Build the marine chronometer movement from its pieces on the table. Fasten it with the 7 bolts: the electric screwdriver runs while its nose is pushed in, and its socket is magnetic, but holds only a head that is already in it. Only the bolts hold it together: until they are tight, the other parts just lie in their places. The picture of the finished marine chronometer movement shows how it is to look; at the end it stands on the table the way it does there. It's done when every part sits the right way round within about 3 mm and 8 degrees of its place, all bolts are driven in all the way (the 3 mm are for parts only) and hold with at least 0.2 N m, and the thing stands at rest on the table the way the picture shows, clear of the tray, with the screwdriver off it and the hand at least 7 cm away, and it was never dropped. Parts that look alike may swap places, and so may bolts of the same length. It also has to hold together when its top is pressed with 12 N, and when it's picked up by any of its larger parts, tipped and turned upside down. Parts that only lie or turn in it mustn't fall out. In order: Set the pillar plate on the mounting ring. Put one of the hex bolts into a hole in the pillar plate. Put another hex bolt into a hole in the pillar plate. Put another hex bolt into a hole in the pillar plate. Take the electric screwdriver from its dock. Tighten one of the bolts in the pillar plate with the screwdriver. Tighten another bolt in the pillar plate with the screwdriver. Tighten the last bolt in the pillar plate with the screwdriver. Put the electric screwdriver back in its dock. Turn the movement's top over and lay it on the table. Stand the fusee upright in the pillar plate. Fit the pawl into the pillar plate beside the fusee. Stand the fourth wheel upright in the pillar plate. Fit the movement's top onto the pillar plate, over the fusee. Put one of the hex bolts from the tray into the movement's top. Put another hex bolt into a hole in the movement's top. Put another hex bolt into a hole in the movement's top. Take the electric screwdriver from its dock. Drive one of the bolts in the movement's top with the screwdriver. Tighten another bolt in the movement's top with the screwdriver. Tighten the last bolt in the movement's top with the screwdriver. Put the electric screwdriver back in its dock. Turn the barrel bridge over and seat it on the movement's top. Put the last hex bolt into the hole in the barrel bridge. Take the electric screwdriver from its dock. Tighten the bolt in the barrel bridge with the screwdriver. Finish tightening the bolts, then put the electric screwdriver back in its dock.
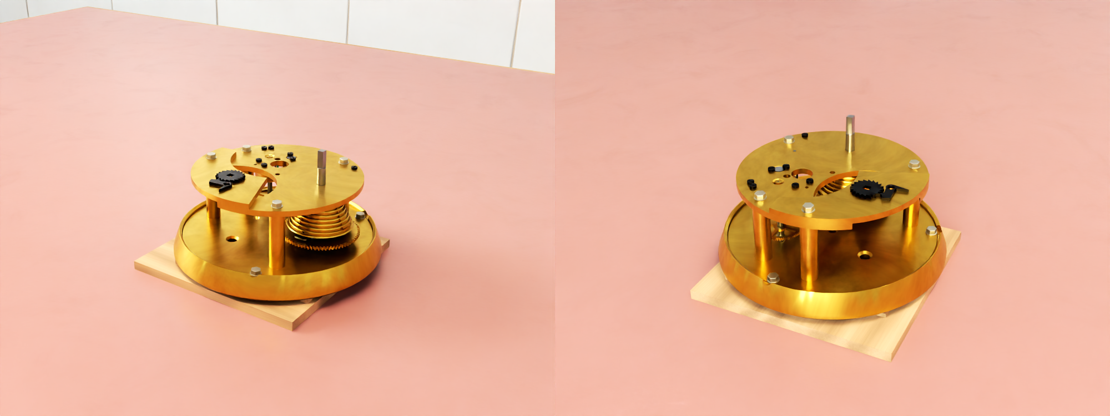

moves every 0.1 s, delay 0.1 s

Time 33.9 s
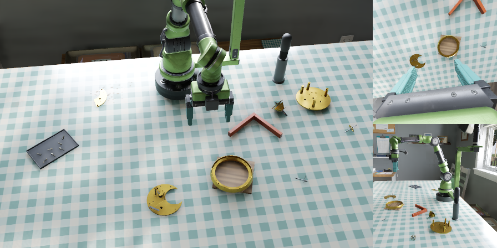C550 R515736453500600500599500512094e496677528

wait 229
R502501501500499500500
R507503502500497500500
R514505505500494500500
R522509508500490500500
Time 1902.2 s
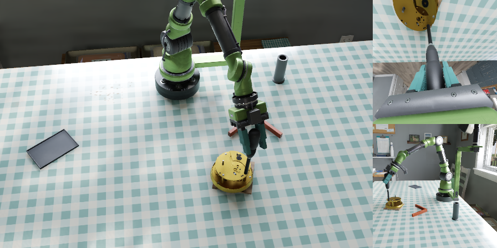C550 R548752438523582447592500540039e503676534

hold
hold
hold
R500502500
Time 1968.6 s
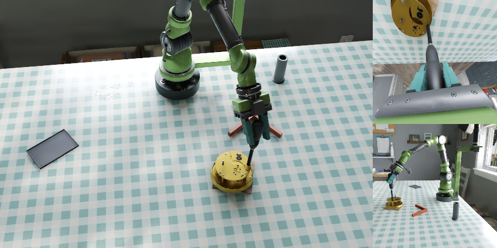C550 R551752446523582447592500539039e502675539

hold
hold
hold
hold
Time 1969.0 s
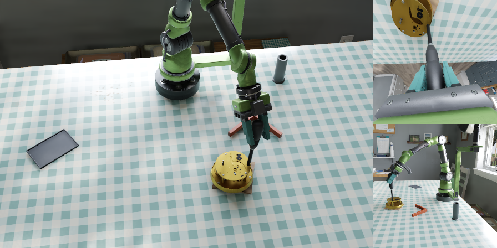C550 R551752446523582447592500539039e502675539

hold
hold
hold
hold
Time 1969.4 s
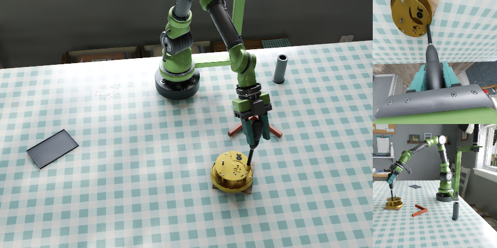C550 R551752446523582447592500539039e502675539

hold
hold
hold
hold
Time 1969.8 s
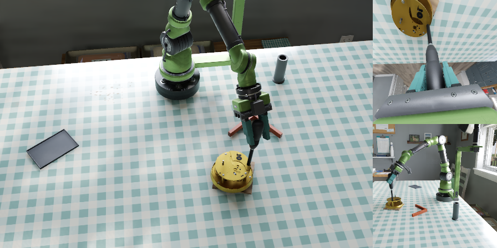C550 R551752446523582447592500539039e502675539

hold
hold
hold
hold
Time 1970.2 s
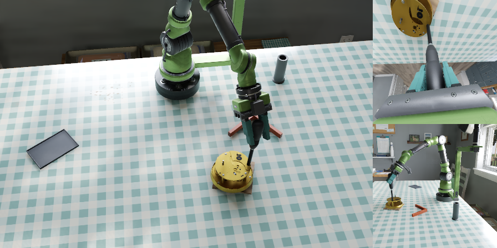C550 R551752446523582447592500539039e502675539

hold
hold
hold
hold
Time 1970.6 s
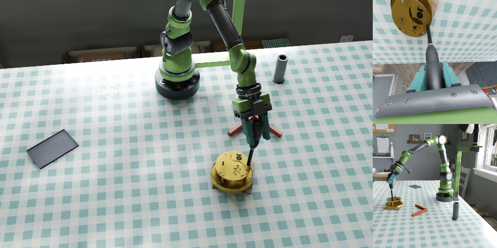C550 R551752446523582447592500539039e502675539

hold
hold
hold
hold
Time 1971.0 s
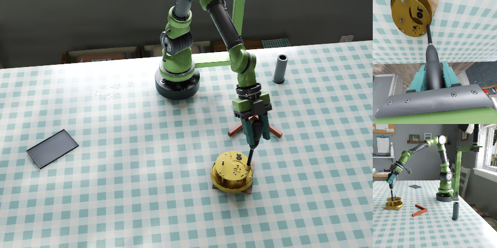C550 R551752446523582447592500539039e502675539

hold
hold
hold
hold
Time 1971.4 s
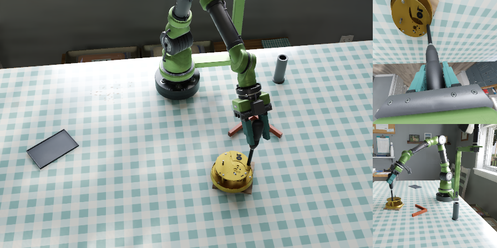C550 R551752446523582447592500539039e502675539

hold
hold
hold
hold
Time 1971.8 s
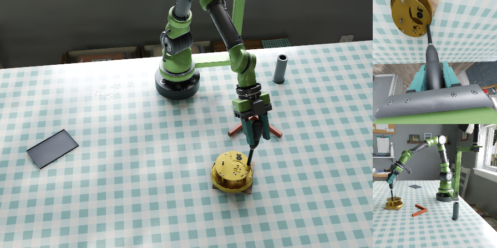C550 R551752446523582447592500539039e502675539

hold
hold
hold
hold
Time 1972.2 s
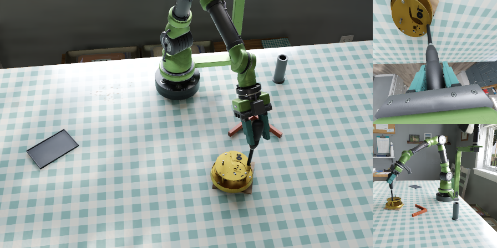C550 R551752446523582447592500539039e502675539

hold
hold
hold
hold
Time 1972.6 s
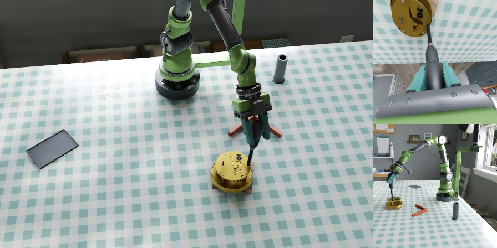C550 R551752446523582447592500539039e502675539

hold
hold
hold
hold
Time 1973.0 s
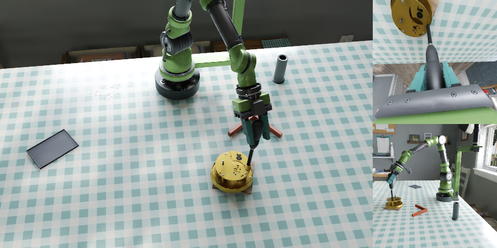C550 R551752446523582447592500539039e502675539

hold
hold
hold
hold
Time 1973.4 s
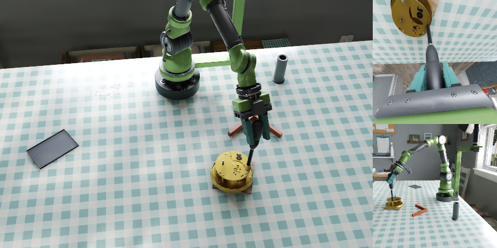C550 R551752446523582447592500539039e502675539

hold
hold
hold
hold
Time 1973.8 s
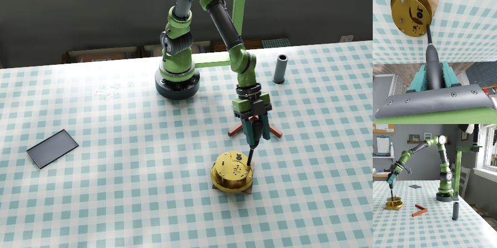C550 R551752446523582447592500539039e502675539

hold
R500503500
R500500500
R500497500
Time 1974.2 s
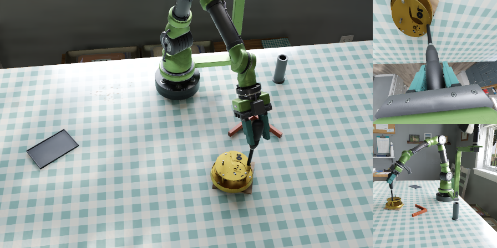C550 R551751446523582447592500539039e502675539

R500493499
R499489497
R497488490
R495494485
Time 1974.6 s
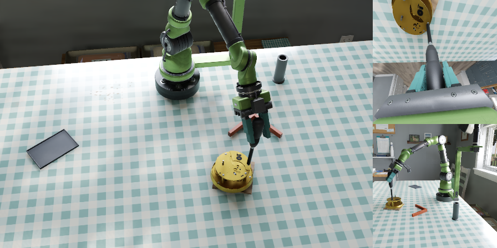C550 R550748445523582447592500539039e501675539

R494499483
R495503486
R497506492
R499508498
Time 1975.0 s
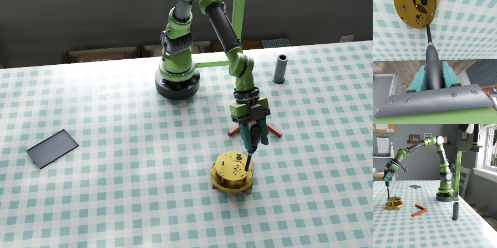C550 R548749438523582447592500539039e503676535

R499506500
R499504500
R500503500
R500503500
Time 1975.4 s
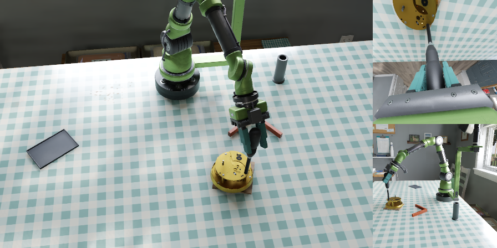C550 R548751438523582447592500539039e503676534

R500504500
R500505500
R500506500
R500507501
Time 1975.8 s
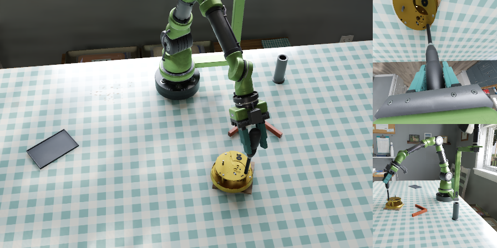C550 R548752438523582447592500539039e503676534

hold
R500505500
hold
hold
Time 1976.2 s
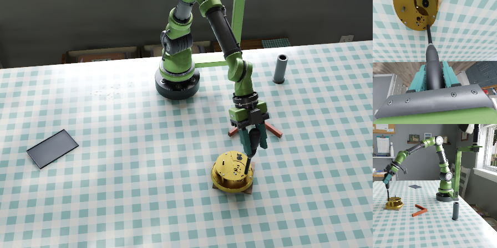C550 R548752438523582447592500540039e503676534

hold
hold
hold
hold
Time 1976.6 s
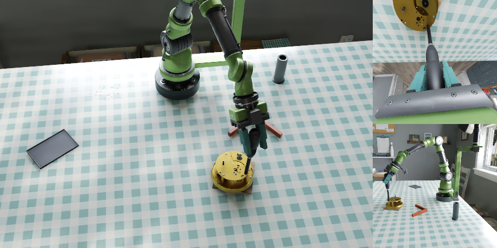C550 R548752438523582447592500540039e503676534

hold
R500503500
R500501500
R500500500
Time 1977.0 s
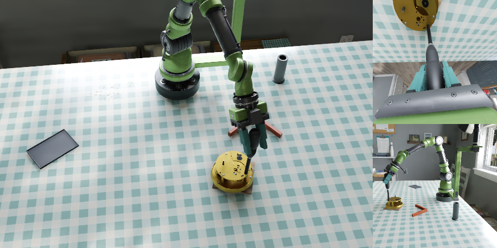C550 R548752438523582447592500540039e503676534

R501500500
hold
hold
R500502500
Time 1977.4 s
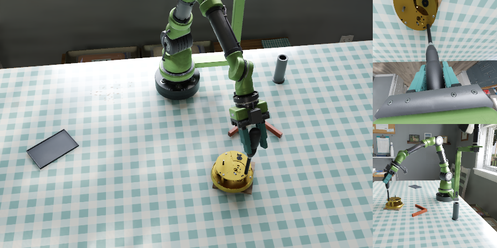C550 R548752438522582447592500539039e503676534

R500503500
R500505500
R501505500
R501505500
R500505500
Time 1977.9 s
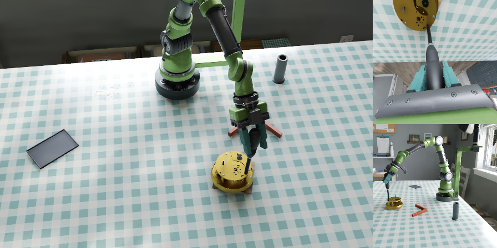C550 R548752439523582447591501540039e503676534

hold
hold
hold
hold
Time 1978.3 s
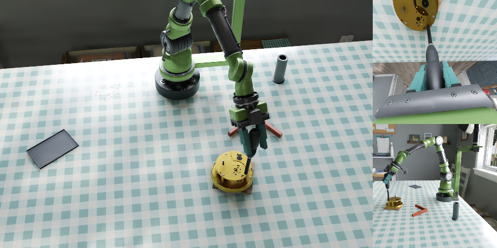C550 R548752438522582447592500539039e503676534

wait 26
R501502500
R500499500
R500495500
R500491501
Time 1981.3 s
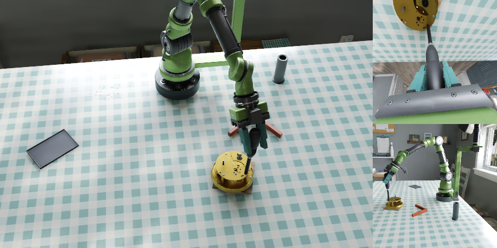C550 R548752438523582447592500539039e503676534

R502487504
R503487509
R505494514
R506500517
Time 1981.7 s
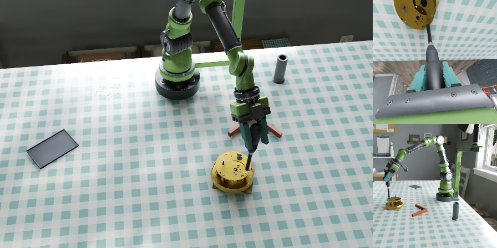C550 R549747441523582447592500539039e502675538

R505504514
R503506508
R501506503
R500505501
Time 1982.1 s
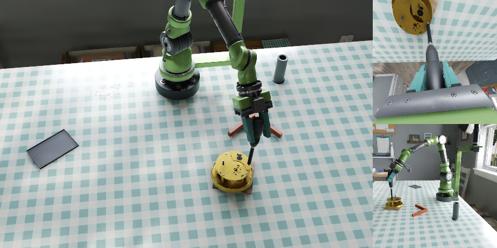C550 R551749446523582447592500539039e501674540

R500503500
R500502500
R500503500
R500505500
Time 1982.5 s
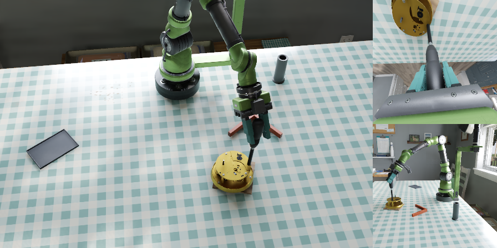C550 R551750446523582447592500539039e502675539

R500506500
R500506500
R500505500
R500505500
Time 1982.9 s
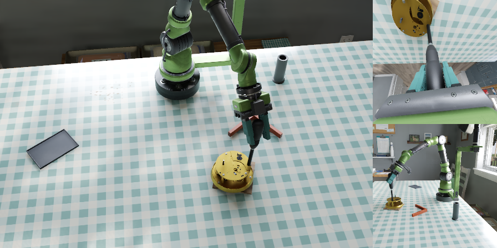C550 R551751446523582447592500540039e502675539

hold
hold
hold
hold
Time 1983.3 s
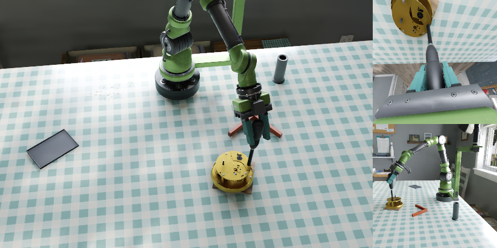C550 R551752446523582447592500540039e502675539

hold
hold
hold
R500503500
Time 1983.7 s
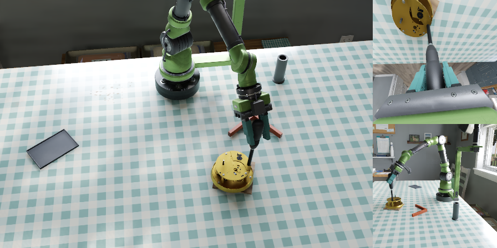C550 R551752446523582447592500540039e502675539

R500502500
R500500500
R500500500
R500500500
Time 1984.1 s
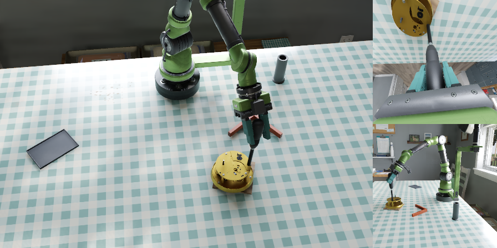C550 R551751446523582447592500540039e502675539

hold
hold
R500502501
R500503501
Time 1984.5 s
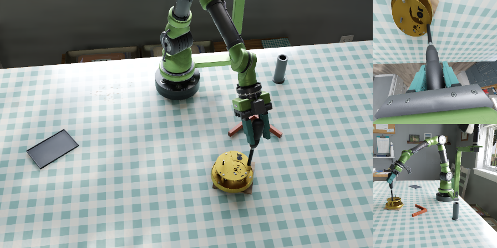C550 R551751446523582447592500539039e502675539

R500504501
R500505500
R501505500
hold
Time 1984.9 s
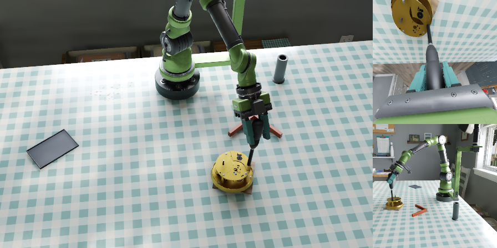C550 R551751446523582447592500540039e502675539

R500504500
hold
hold
hold
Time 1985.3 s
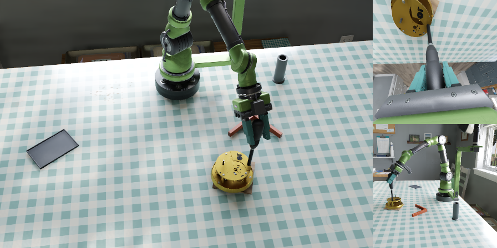C550 R551751446523582447592500540039e502675539

hold
hold
hold
hold
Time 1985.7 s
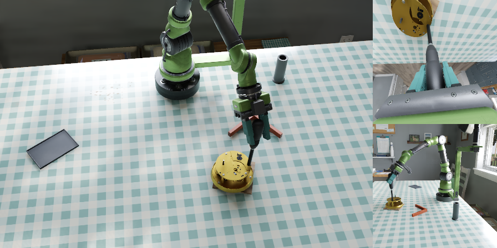C550 R551751446523582447592500540039e502675539

hold
hold
hold
hold
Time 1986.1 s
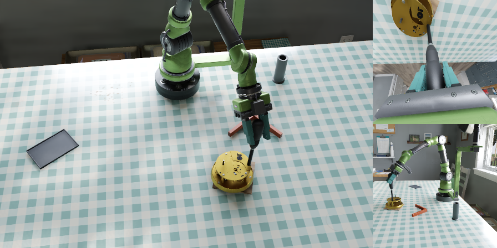C550 R551751446523582447592500540039e502675539

hold
hold
hold
hold
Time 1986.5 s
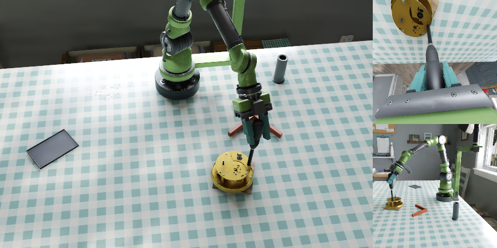C550 R551751446523582447592500540039e502675539

hold
hold
hold
hold
